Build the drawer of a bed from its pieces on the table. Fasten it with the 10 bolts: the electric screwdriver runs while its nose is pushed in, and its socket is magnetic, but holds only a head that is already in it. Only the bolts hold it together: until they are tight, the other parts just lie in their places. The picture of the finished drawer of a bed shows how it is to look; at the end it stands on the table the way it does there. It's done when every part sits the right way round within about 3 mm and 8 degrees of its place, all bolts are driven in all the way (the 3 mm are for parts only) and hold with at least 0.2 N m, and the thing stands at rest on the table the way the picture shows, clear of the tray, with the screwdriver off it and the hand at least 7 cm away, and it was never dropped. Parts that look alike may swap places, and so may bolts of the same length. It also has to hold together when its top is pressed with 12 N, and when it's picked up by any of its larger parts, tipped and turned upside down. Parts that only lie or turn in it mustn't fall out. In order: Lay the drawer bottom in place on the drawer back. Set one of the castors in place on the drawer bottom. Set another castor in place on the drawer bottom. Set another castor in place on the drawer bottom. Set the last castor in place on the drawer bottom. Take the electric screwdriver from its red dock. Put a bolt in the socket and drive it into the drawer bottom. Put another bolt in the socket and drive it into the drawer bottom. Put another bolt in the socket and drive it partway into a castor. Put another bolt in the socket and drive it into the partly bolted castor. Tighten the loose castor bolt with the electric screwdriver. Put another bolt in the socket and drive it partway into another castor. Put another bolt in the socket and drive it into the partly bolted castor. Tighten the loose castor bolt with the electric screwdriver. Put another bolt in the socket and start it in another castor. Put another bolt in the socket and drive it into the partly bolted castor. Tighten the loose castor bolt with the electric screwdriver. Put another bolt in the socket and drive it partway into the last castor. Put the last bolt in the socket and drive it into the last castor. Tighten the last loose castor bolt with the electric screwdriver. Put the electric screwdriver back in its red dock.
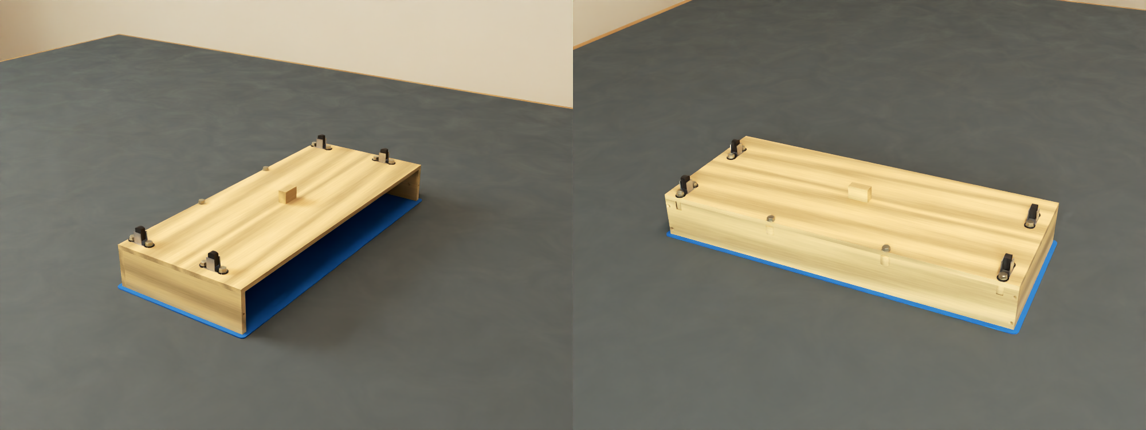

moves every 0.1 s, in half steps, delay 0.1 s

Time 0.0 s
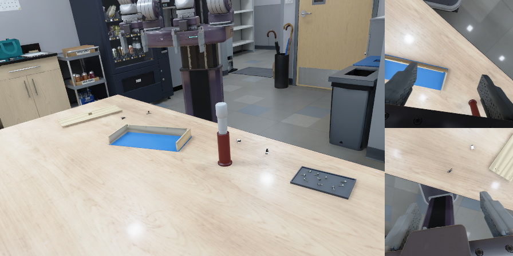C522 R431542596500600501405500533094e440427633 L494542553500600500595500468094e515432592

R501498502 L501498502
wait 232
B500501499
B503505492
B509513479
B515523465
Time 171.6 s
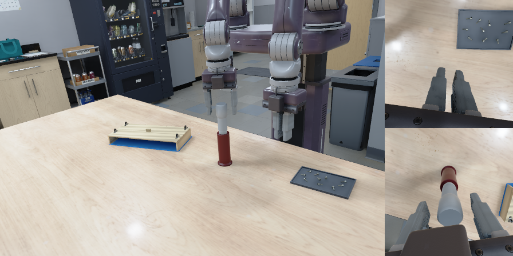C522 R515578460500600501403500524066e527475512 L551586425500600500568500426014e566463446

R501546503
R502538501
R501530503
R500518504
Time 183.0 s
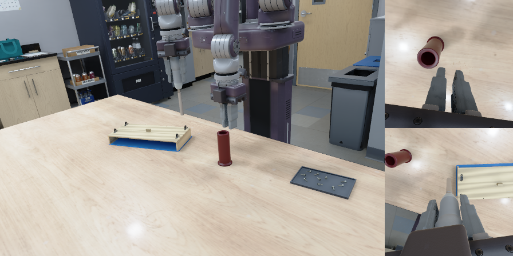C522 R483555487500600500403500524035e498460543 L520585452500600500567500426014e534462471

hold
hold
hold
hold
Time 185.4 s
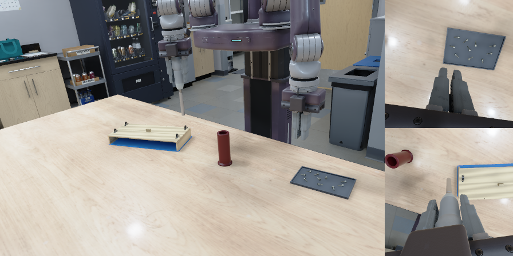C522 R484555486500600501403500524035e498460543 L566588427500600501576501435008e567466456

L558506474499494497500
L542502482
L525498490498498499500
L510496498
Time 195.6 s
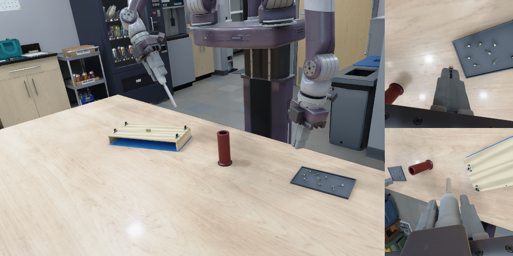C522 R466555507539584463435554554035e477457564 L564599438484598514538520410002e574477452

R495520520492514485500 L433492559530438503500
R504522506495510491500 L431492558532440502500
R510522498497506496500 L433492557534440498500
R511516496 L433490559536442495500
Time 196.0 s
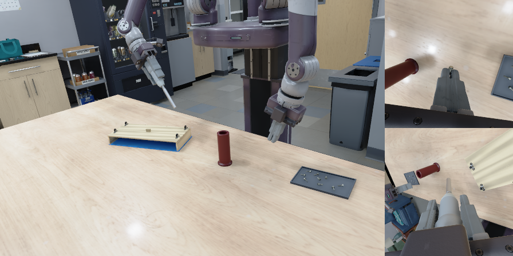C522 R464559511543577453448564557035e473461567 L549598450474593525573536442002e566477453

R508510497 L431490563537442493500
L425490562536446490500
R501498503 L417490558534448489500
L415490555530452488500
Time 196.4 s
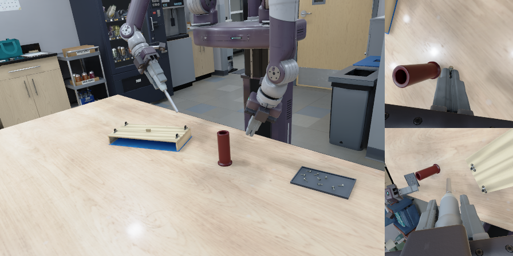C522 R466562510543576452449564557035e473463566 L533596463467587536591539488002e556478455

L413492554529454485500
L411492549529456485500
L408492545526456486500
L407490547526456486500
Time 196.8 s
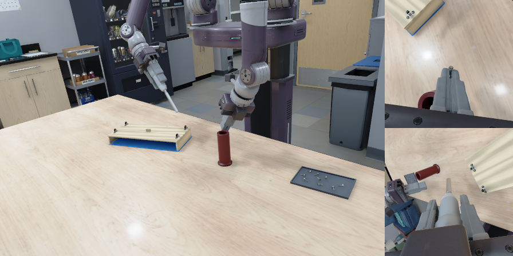C522 R466562510543576452449564557035e473463566 L514595474464583543593526528002e541479460

L406488551526458486500
L411488549525462490500
L420490544521468492500
L438492537514478493500
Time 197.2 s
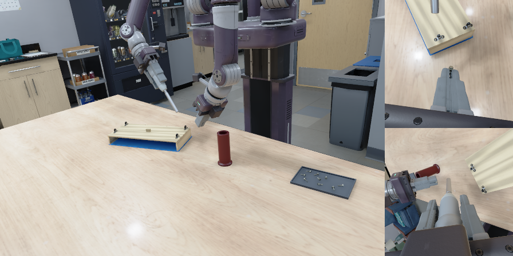C522 R466562510543576452449564557035e473463566 L494593484460579547581507558002e527480468

L455494534508488497500
L472496527504494500500
L485498517
L493498510
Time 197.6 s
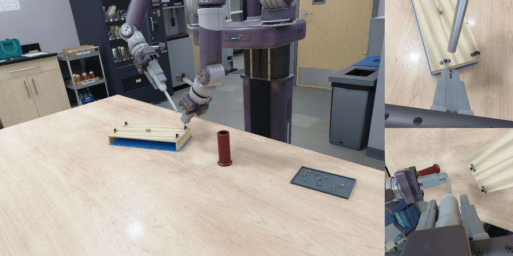C522 R466562510543576452449564557035e473463566 L484592491457577548574500567002e520480475

hold
hold
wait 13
R504498502
R504502500
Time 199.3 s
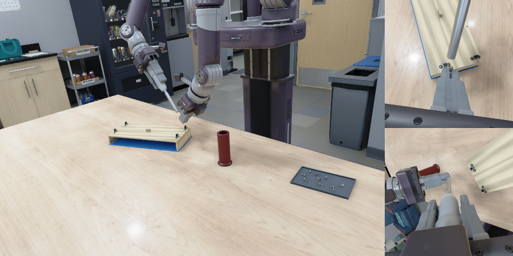C522 R466562510543576452449565557035e473463566 L482592493457576548574500567002e519480475

R506504501
R506506501
R506506501
R507506499
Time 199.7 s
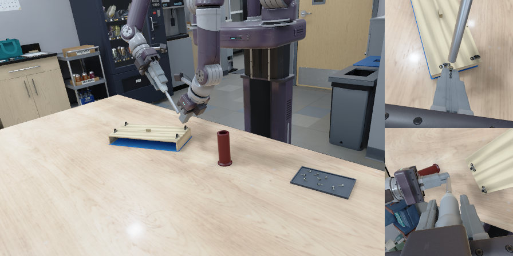C522 R467564510543576452449565557035e473464565 L482592493457576548574500567002e519480475

R505502498
R504500500
R504500500
hold
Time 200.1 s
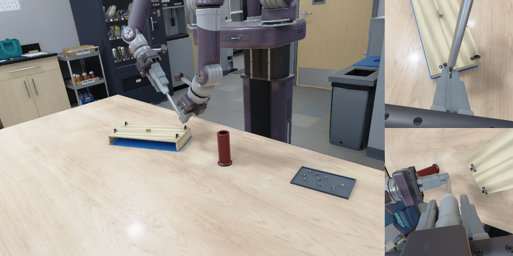C522 R467565509543576452449564557035e473465565 L482592493457576548574500567002e519480475

R502502501
R504502502
R501498503
L502496501
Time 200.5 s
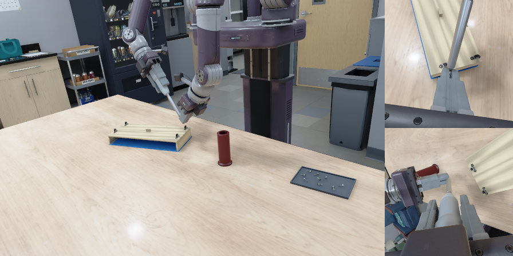C522 R468566509543576452449565557035e473466564 L483592492457576548574500567002e519480475

hold
R502496501
hold
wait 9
R504496502504506495500
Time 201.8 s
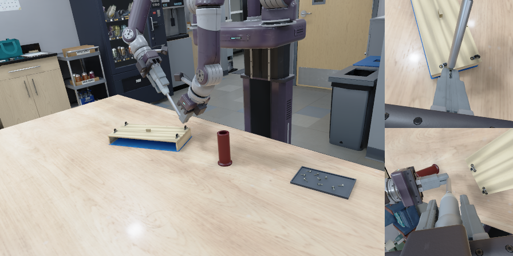C522 R468566509543576452449565557035e473465564 L483592492457576548574500567002e520480475

R504498500516530481500
R504500500529552467500
R503500499534560461500
R502498501530556463500
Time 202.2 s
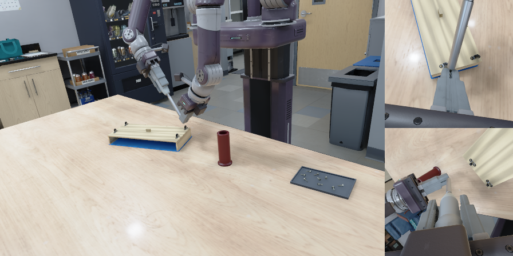C522 R468566509543576452471562573035e473465564 L483592492457576548574500567002e520480475

R501498503518534480500
R501496503504504497500
R501496503484470519500
R501496503470446535500
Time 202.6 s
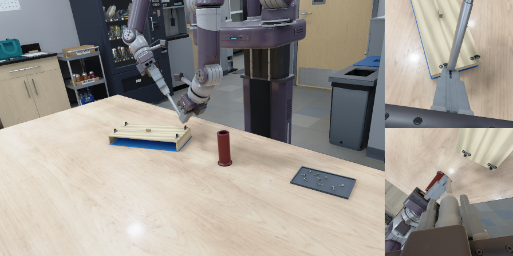C522 R468566509543576452501553585035e471464562 L483592492457576548574500567002e520480475

R501496503466440539500
R501496503466438539500
R499496502466436539500
R499496502466438539500
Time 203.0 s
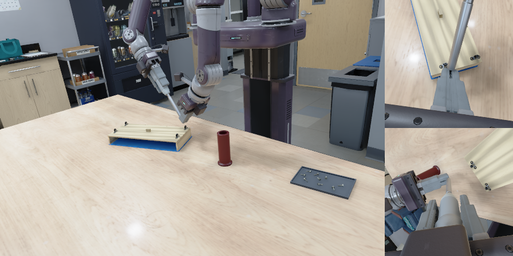C522 R468566509543576452451565559035e473465564 L483592492457576548574500567001e520480475

R501496503466438539500
R501496503468444536500
R501496503481466522500
hold
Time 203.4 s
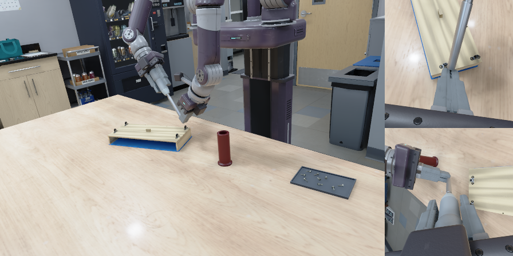C522 R468566509543576452417555512035e475467566 L483592492457576548574500567001e520480475

hold
R501496503500500500500
hold
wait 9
L502500501500500500515
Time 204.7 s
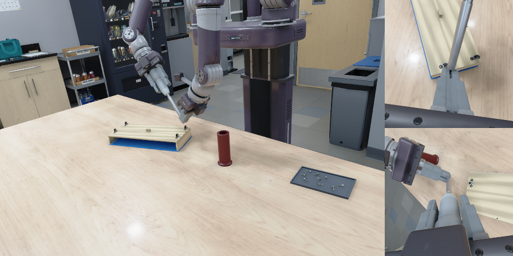C522 R468566509543576452415552507035e475467566 L483592492457576548574500567002e520480475

L502500501500500500507
hold
L501498503
L502498501
R498492504 L506498496
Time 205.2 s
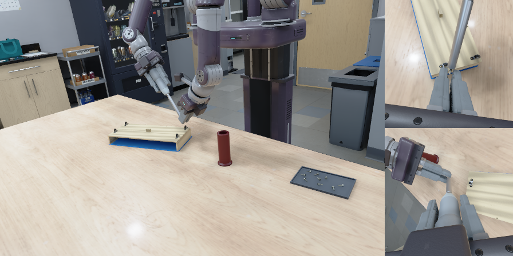C522 R468566509543576452415552507035e475467566 L483592492457576548574500567007e520480475

R497488505 L511496490
R496484509 L517494483
R494482513 L522494482
R496486514504500502500 L525496485499498497500
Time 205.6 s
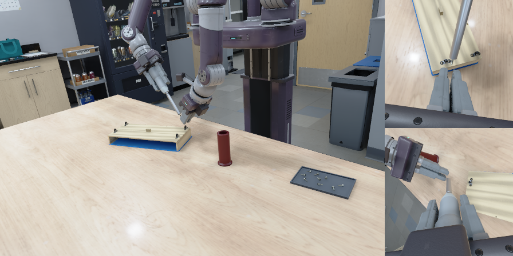C522 R467564510543576452415552507035e475466567 L485591490457576548574500567007e521480473

R497494512506502505500 L530500488501494494500
R496496514512506508500 L550506484503488488500
R495498520517506510500 L571510476503484484500
R493498523520506514500 L586512472503482479500
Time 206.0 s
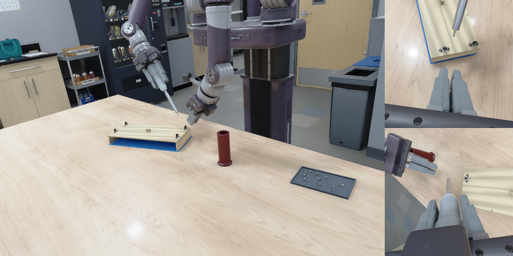C522 R466563512539580455413549511035e476463568 L492592486458578547571495571007e526479470

R495502524523508517500 L594512469504480478500
R495504524525508518500 L594508465506476478500
R493502525525508516500 L591506457503474479500
R492504527525508516500 L587506446502474481500
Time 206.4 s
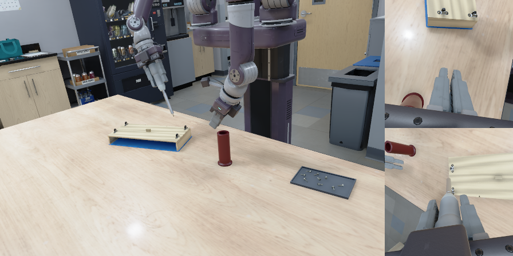C522 R464563517527591468409535523035e480457567 L511594479463582544557483580007e538478462

R490508526525508518500 L581506436500476482500
R491510524525506518500 L578506428496478480500
R492512523525506518500 L577506426492480479500
R492516521520506518500 L573508428489484477500
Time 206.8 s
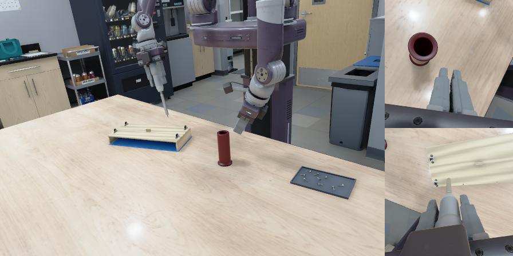C522 R462566523513598485408517534035e482454564 L530596465466587537538477589007e553477455

R492520521517504515500 L572508432486486474500
R494524522513502510500 L573508430484486473500
R495526520508502506500 L575506425482486472500
R497520516 L579506422482486472500
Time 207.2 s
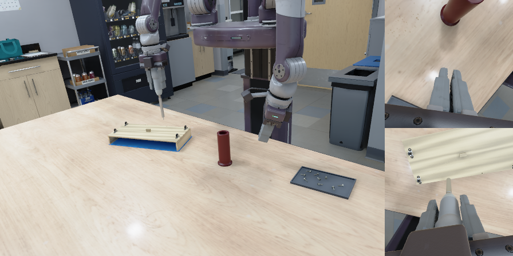C522 R460570527502600499408502538035e483456560 L546598449479594526523480595007e562476452

R499512511 L582504419481486474500
R501504507 L583506422480484477500
L579510426478482481500
L566518434482484487500
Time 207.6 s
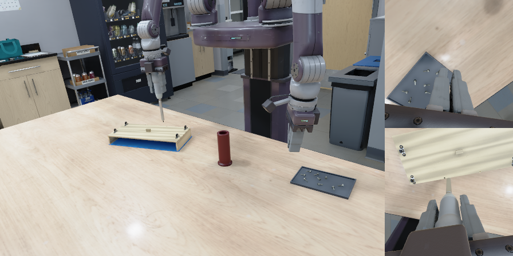C522 R460574529501600500408501539035e482458559 L563600432494599512509489599007e569478451

L555528444486488491500
L541536460489492495500
L527536475
L517528488
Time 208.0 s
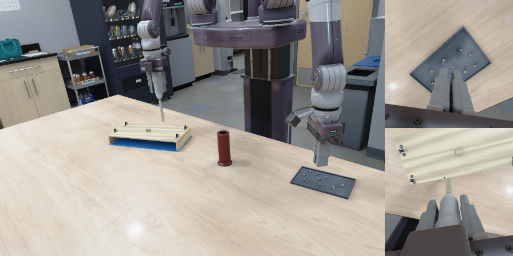C522 R460574529501600500408501539035e482458559 L576606420499600502499498600007e576486449

L510516493
L505506498
L502500501
hold
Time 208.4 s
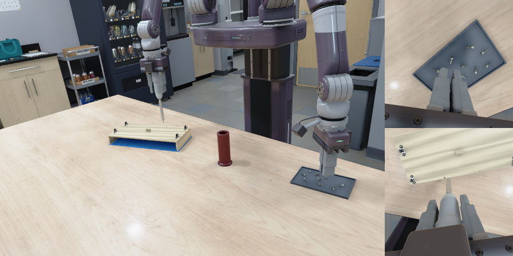C522 R460574529501600500408501539035e482458559 L578611417500600501499499600007e578491449

hold
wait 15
L501502503
L501508503
L500518504500502500500
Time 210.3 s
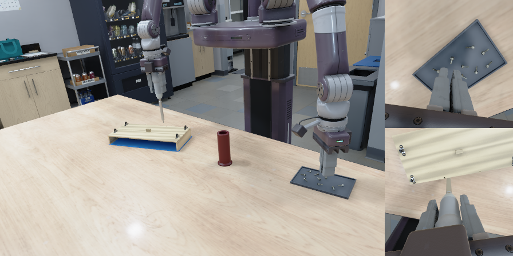C522 R460574529501600500408501539035e482458559 L578611417500600500499500600007e578491449

L500526504500504500500
L500524504
L499518506498502499500
L498514504
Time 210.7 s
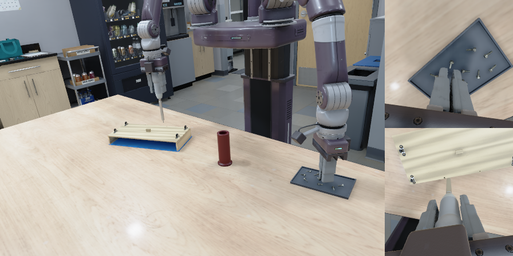C522 R460574529501600500408501539035e482458559 L578616418500600501501499600007e578496449

L496512503
L496508503
L498504504
L500502504
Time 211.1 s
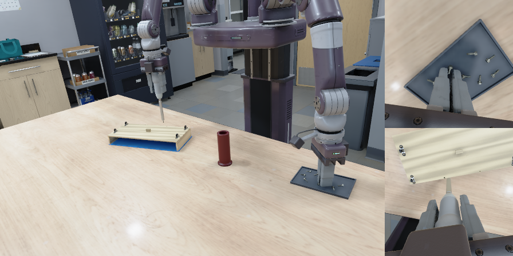C522 R460574529501600500408501539035e482458559 L578619418500600500501500600007e577499449

L501500503
hold
hold
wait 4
L499498502500500500493
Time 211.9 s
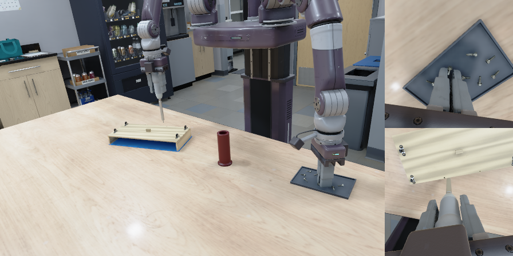C522 R460574529501600500408501539035e482458559 L578620418500600500501500600007e577500449

hold
L501498503
hold
hold
hold
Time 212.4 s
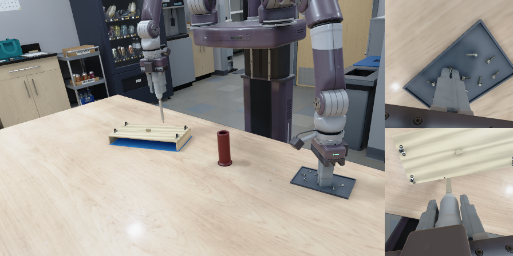C522 R460574529501600500408501539035e482458559 L578620418500600500501500600002e577500449

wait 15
L498490504
L496480503
L496468505
L492456507
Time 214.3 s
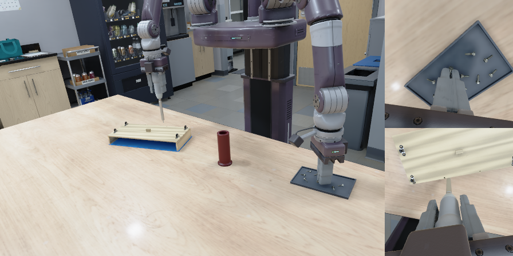C522 R460574529501600500408501539035e482458559 L577617418500600500501500600002e577498449

L488444512
L480436519502502501500
L470442530506504501500
L462454539510504502500
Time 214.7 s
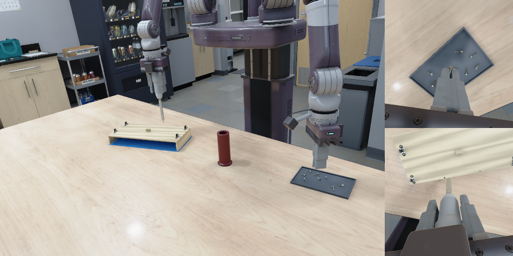C522 R460574529501600500408501539035e482458559 L574605421500600500502500600002e575486449

L450470554515506505500
L440484567519510507500
L437492577520510509500
L437494583519510511500
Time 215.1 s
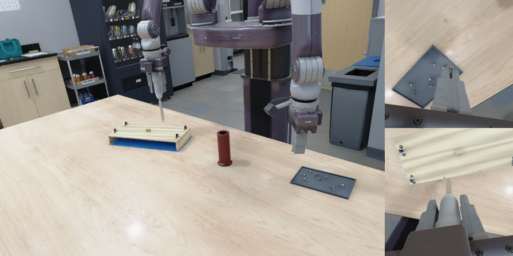C522 R460574529501600500408501539035e482458559 L562600433497599511508489599002e568478451

L436494585520510514500
L435496582519510516500
L434498584517510517500
L435496582514510518500
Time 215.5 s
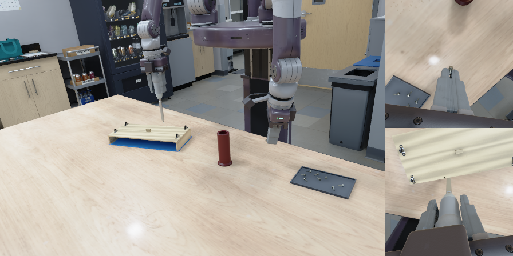C522 R460574529501600500408501539035e482458559 L548599451490596525517477596002e559477453

L431494580511512519500e454502509
Re502504501 L429496581509514518500
L433500577506514516500
L437502574504516515500
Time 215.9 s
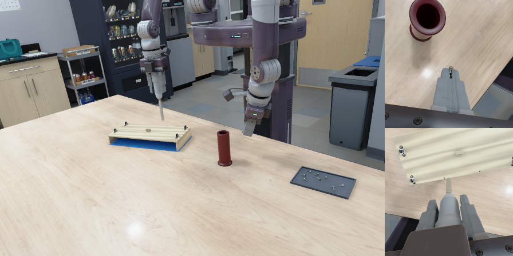C522 R460575529501600501408501539035e482458559 L533599468482592534529472592002e549477456

L431498571500520513500
L425500571499522513500
L419498559498522514500e429504542
L414494546497522516500
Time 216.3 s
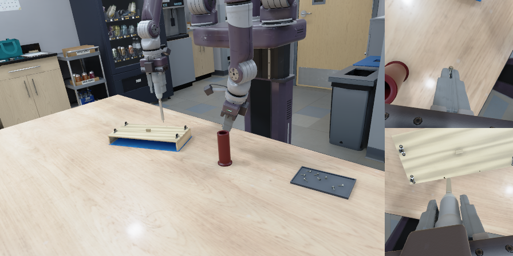C522 R460574529501600500408501539035e482458559 L518599483479591536545476586002e535478465

L407496534498520519500
L402500529499520522500
R504496502 L401498527500518524500
R506496501 L403500527501516522500
